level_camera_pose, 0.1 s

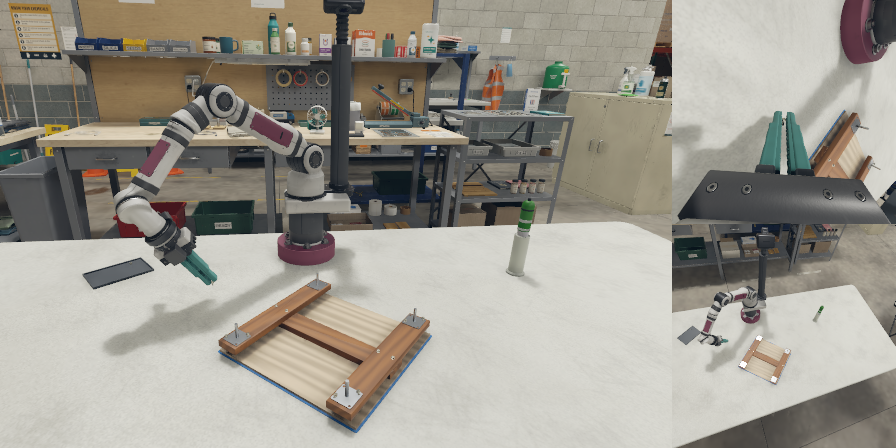R -289 466 836, 46 83 31, 85 -51 13, 6. Camera 1278, 1 36 93, 100 -2 0
R428616459546583531585449513006

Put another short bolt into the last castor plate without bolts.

R434616454553579531584445497000
